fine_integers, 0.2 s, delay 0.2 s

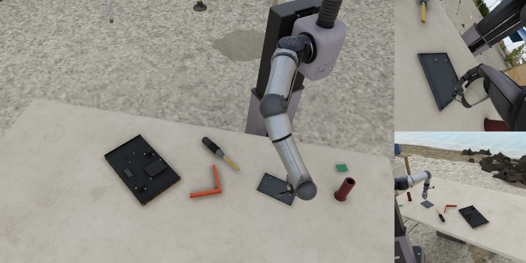R 401 -305 53, -1 1 -100, -86 51 1, 0, tips 15 34 90, 16 46 91, 6 37 57, -8 35 51. Base. Camera 816 -878 1125, -60 27 -76, 42 91 -1
40070,-30528,5342,15544,-27216,-204,0,1492,3411,8976,1576,4567,9061,562,3700,5694,-844,3514,5108,0,0,0

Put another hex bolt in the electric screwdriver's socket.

39937,-30415,5431,15568,-27257,-120,0,1460,3529,8919,1573,4400,8982,559,3733,5664,-842,3513,5117,-1865,4135,-1499
